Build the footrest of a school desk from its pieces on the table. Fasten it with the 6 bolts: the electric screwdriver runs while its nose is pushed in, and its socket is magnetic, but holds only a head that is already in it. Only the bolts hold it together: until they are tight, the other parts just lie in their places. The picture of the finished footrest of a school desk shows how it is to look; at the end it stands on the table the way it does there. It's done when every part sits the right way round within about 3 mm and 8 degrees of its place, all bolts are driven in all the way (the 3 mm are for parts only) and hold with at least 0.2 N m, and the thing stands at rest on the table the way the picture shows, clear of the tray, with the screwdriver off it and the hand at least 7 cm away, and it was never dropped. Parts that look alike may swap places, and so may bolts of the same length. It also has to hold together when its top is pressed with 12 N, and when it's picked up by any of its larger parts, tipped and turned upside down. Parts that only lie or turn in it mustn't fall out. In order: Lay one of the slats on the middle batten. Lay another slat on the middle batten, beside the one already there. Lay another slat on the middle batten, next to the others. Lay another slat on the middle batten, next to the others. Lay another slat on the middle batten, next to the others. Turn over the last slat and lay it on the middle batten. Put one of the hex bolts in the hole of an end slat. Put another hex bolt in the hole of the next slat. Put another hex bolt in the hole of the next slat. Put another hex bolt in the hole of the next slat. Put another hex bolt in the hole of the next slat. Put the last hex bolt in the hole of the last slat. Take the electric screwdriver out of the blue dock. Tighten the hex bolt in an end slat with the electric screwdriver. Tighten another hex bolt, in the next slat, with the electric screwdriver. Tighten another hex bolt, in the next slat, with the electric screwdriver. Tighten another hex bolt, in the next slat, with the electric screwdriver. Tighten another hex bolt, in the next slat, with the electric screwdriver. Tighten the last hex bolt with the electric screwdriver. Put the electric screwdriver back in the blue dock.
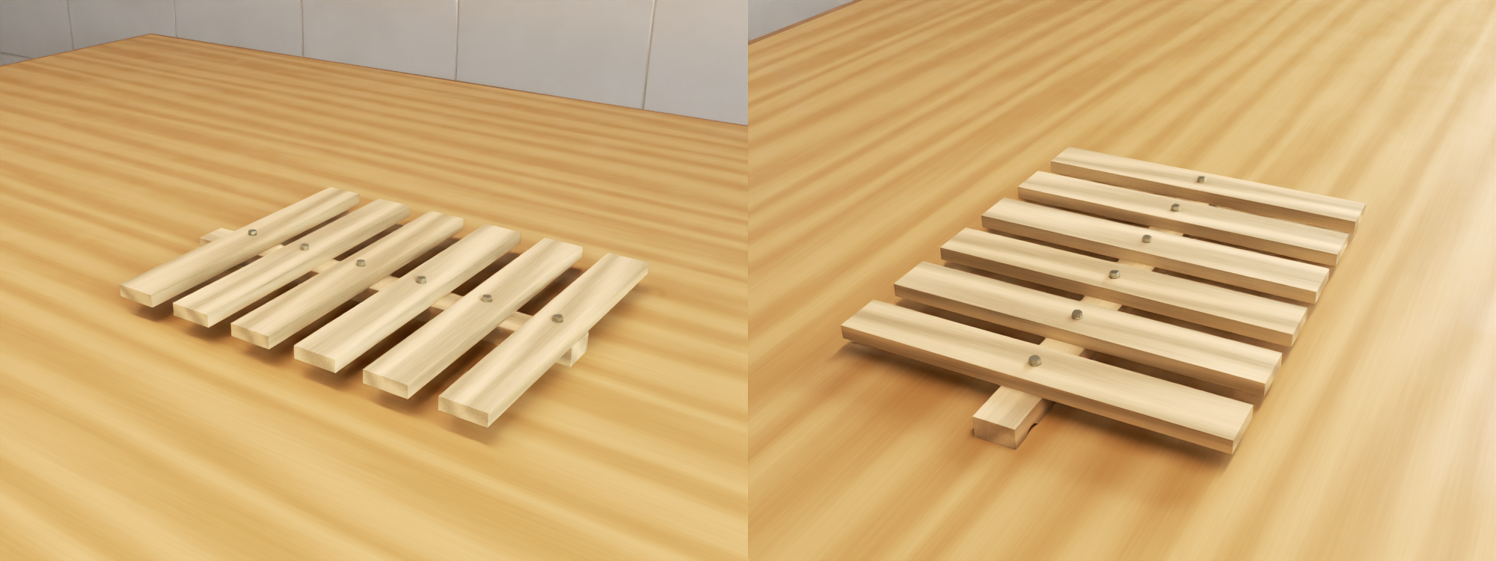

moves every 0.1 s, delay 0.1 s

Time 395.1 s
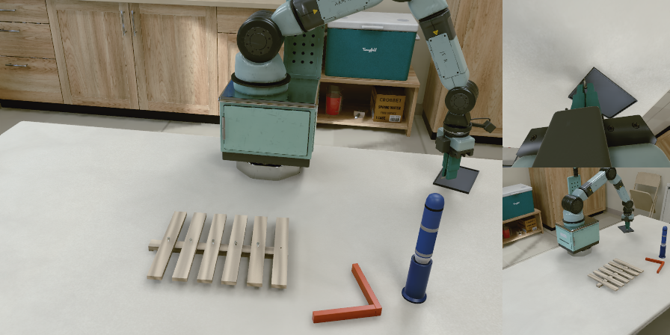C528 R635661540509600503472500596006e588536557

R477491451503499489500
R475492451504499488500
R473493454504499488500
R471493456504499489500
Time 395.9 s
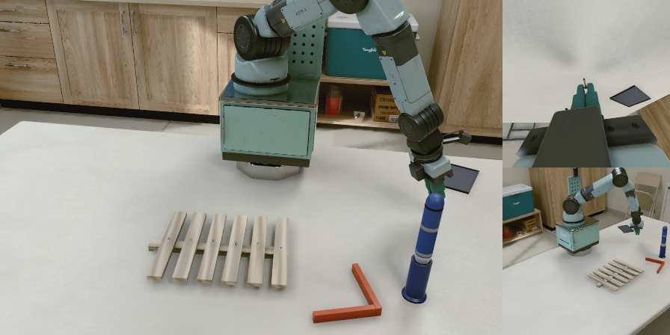C528 R611654500542590513470500595006e543532500

R462495462505499488500e417524459
R458495464504499487500
R455496466504499487500
R455497470504499488500
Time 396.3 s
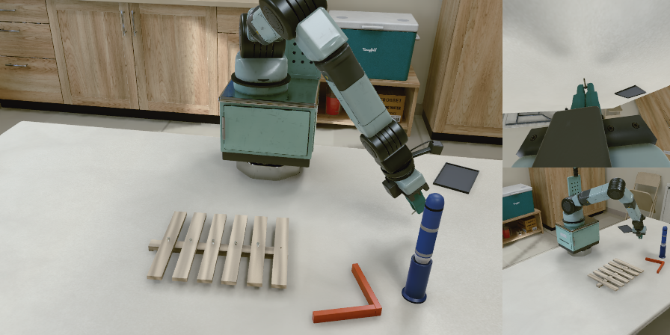C528 R594652486556581519468500595006e509543487

R454498473505499488500
R453497475505499488500
R452498477504499488500
R450498479504500489500
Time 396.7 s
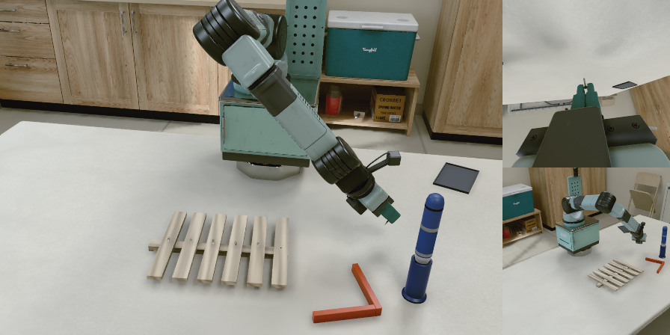C528 R575651475569569524467500594006e481555487

R448500483504500489500
R448501486504499489500e449531518
R447502489505499489500
R446502490505499489500
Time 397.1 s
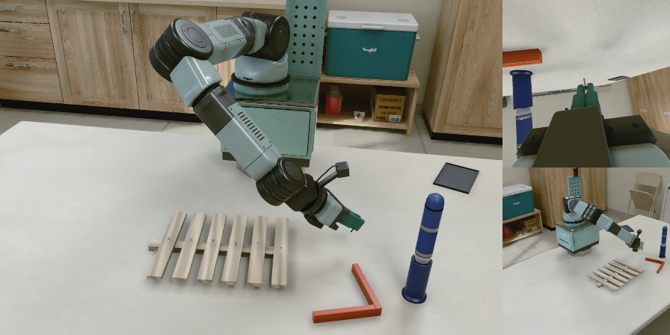C528 R556651470577557527467500594006e464564492

R444502491504499489500
R444503493504499489500
R447504495504499490500
R452506497504499491500e482525516
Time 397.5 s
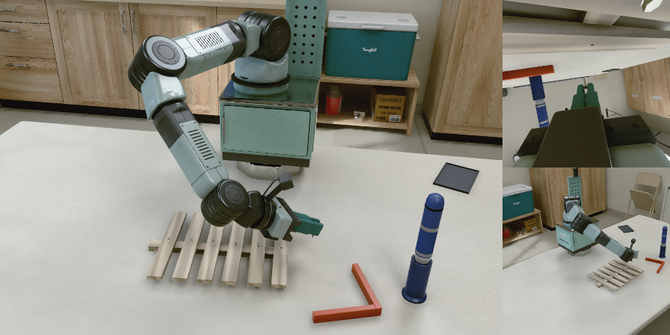C528 R533652467585543531466500594006e450574500

R463508498503499493500
R477510498502499496500
R488510499
R496508499
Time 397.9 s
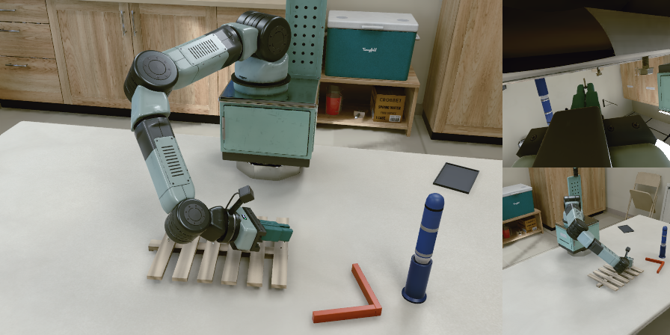C528 R520655466588535533464500593006e445583505

R499505499
hold
hold
hold
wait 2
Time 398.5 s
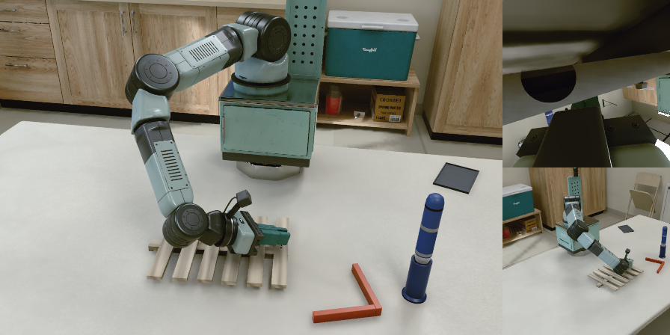C528 R519657466588535534464500593006e445585505

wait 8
R500501500
R500503500
R500504500
R500503500
R500503500
R499504500
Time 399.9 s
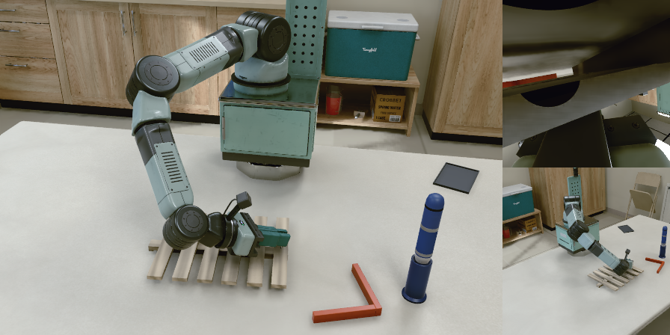C528 R519658466588535534464499593006e446586504

hold
hold
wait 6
R499502500
R499500500
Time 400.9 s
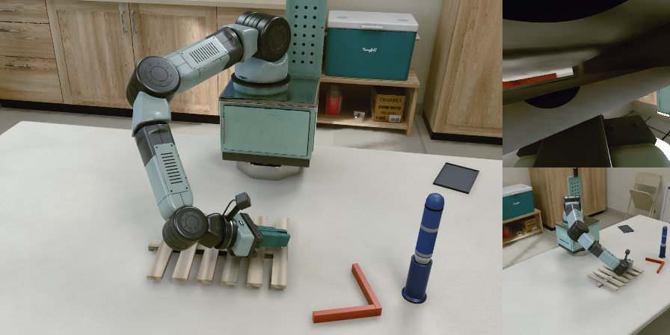C528 R519658465588534534464500593006e446586505

hold
hold
R500501500
hold
R499501500
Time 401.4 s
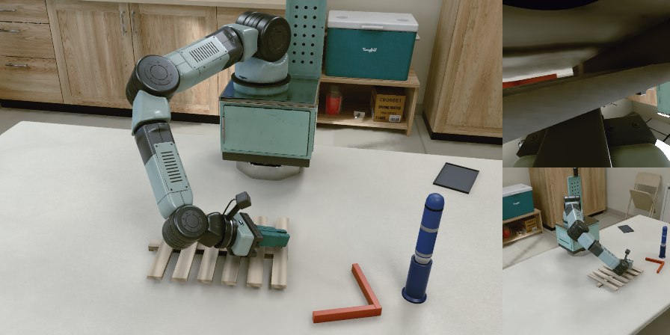C528 R519658465588535534464500593006e446585504

R499501501
R499501500
hold
R500500499500500500500
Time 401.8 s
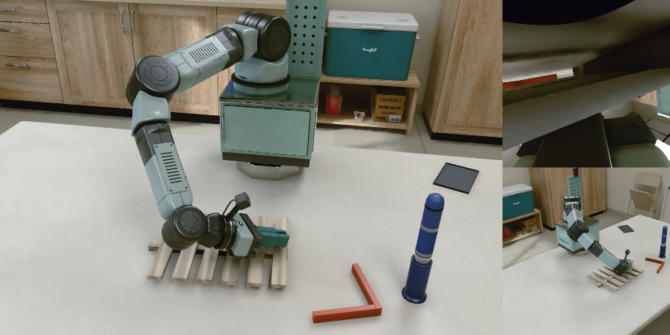C528 R519658465588535533464500593006e445586505

R501500499
R501500500
R501500501
R501500502
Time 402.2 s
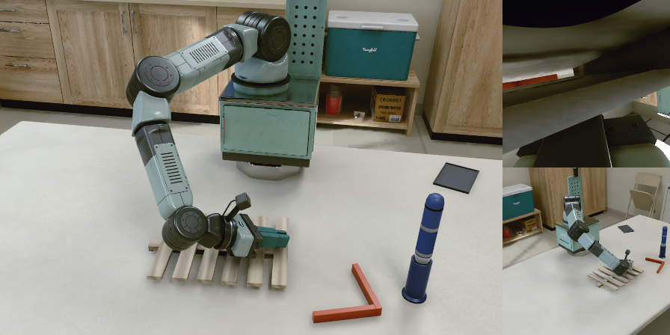C528 R519658465588535533464500593006e446586504

R501500502
R500501501
R500502500
hold
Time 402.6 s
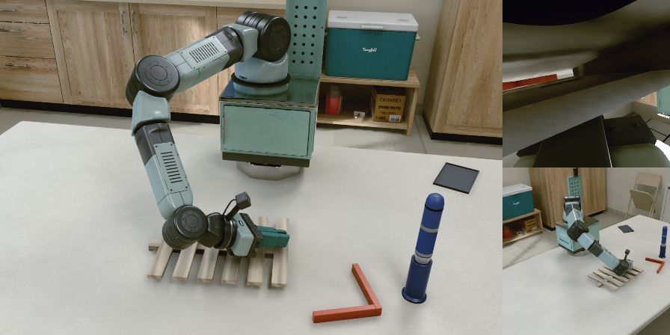C528 R519658466588535533465500594006e445586505

hold
hold
hold
hold
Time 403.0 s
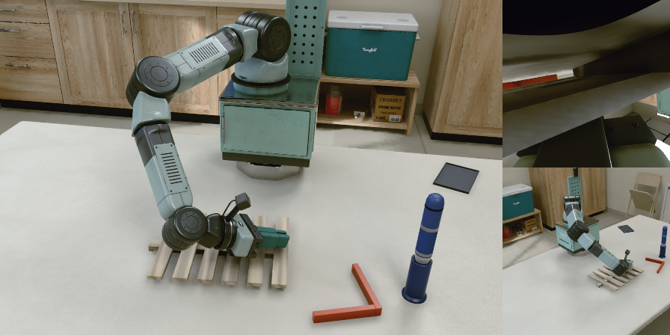C528 R519659466588534533464500593006e446586505

hold
R500501501500500500521
hold
hold
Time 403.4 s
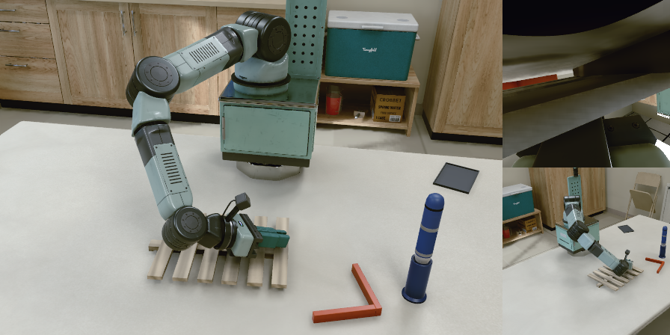C528 R519659466588534533464500593014e446586505

hold
hold
hold
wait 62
R500497499
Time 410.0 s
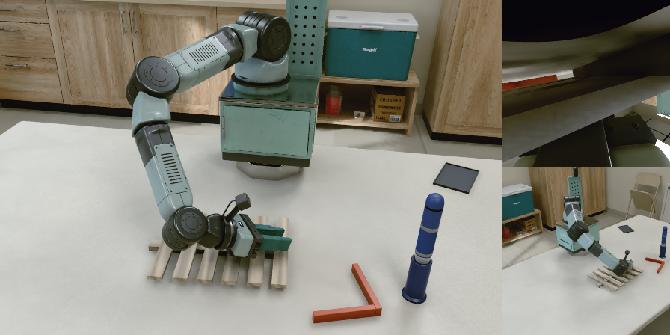C528 R519659466588534533464500593027e445586505

R501492499500500500505
R503483498499499502500
R506474497499498504500e499476498
R512465494497496506500
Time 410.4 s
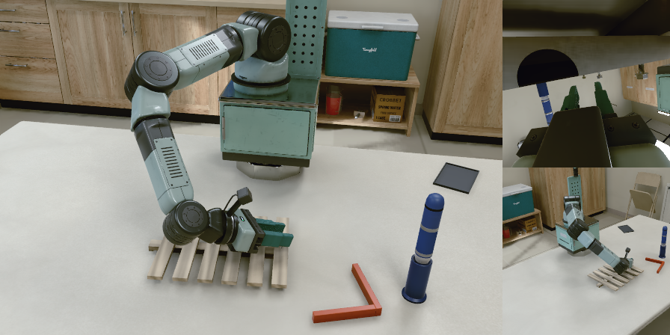C528 R520654465587536534464500593032e445583504

R517459491496495509504
R522457488495493511500
R524459487494492512504
R529459486493491513500
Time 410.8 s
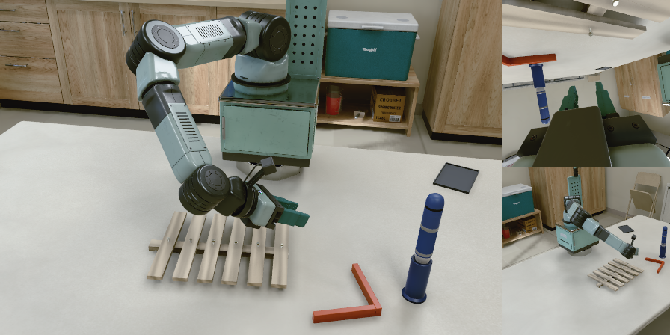C528 R527638461578549538457500590040e449566501

R530459486492492514505e537453488
R531460486492491515500
R531463486491491515505
R533465486490490514500
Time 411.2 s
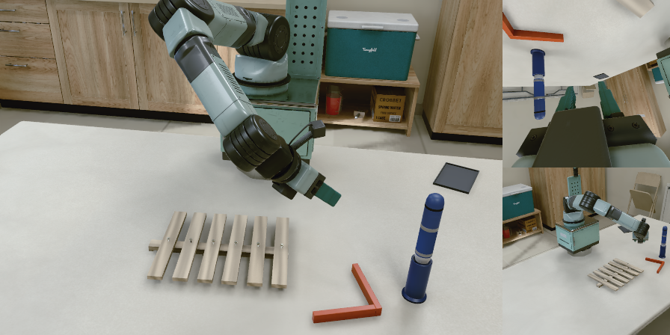C528 R539622456562568540445500584050e465547496

R532468486489491514504
R531472485489491514500
R529477485489491513500e543483498
R530479485488490512500
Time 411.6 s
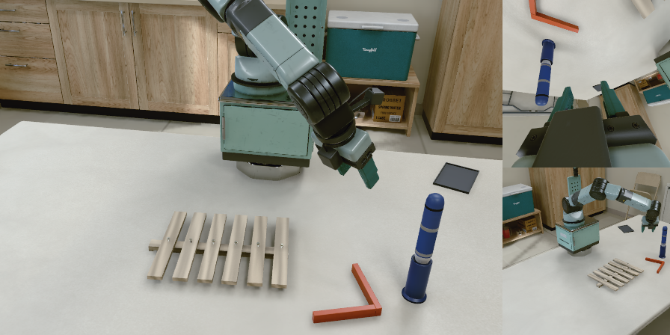C528 R553608449539585535434500575054e489532493

R532480484487490512500
R532483484487491512500
R531487485487491512505
R531491486487491512500
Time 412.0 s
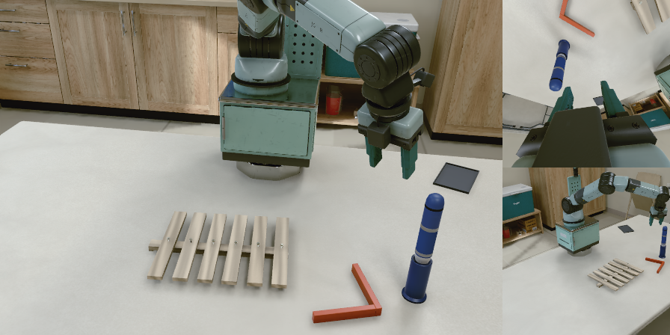C528 R565602443522595524425500566054e503529493

R533494485486490511500
R530500485486491510500
R527505486487492508497
R520508490490494506500
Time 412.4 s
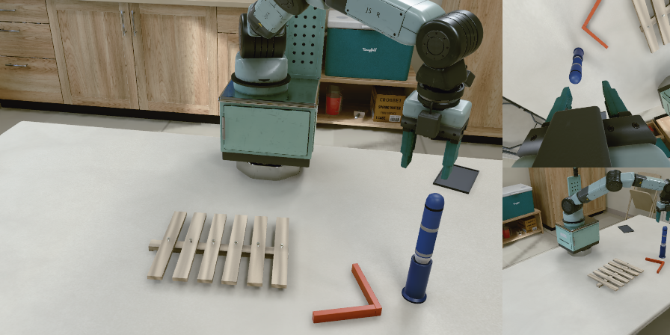C528 R577600437505600507417500556059e521529494

R512508494494496504500
R506506497
hold
hold
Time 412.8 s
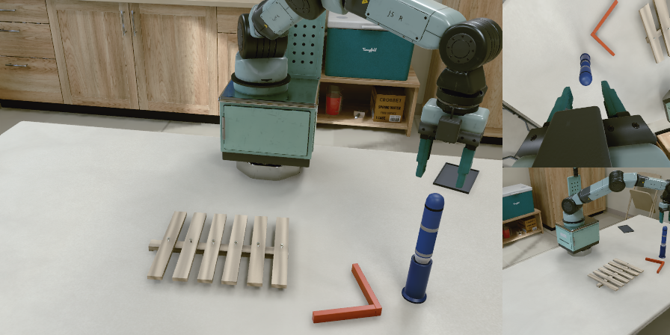C528 R582603435500600500415499552056e528531495

hold
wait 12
R500505500
R500512501e496504497
R499523501
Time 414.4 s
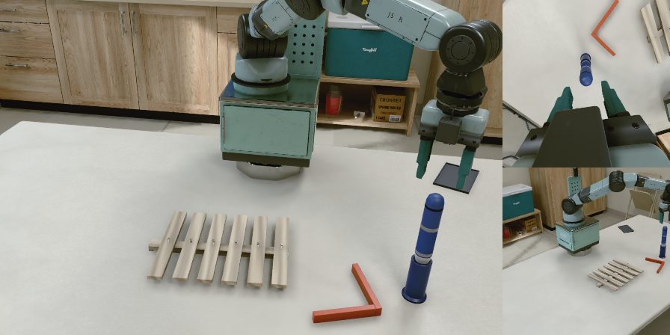C528 R582604435500600500415500552056e528532495

R499534500
R499540500
R501539500
R501531500
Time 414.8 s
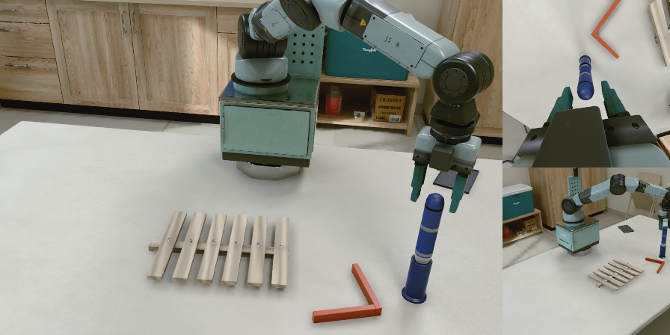C528 R582618435500600501415499552056e528536492

R500521500499500500500
R499511500
R500504500
hold
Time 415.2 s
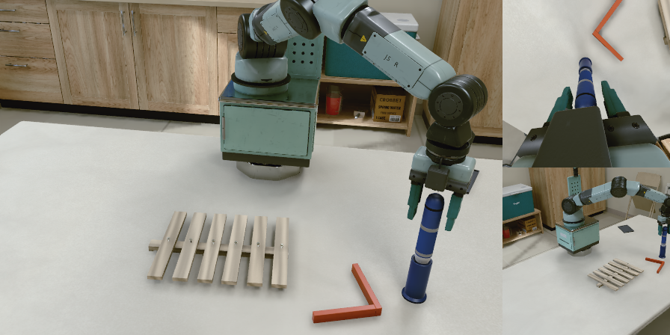C528 R582625435500600500415500552056e528540491

R500500500500500500460
R500500500500500500460
R500500500500500500460
R500500500500500500464
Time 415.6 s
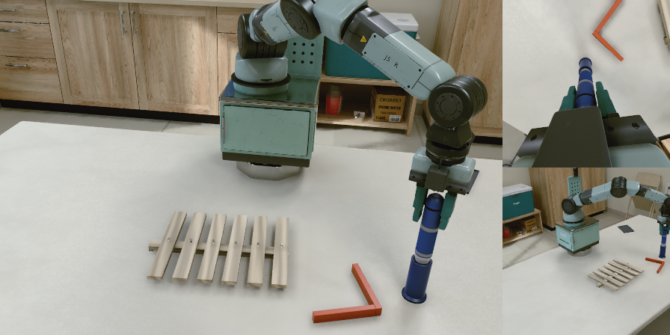C528 R582625435500600500415500552032e528540491

hold
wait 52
R500498500
R500492500
R500482500
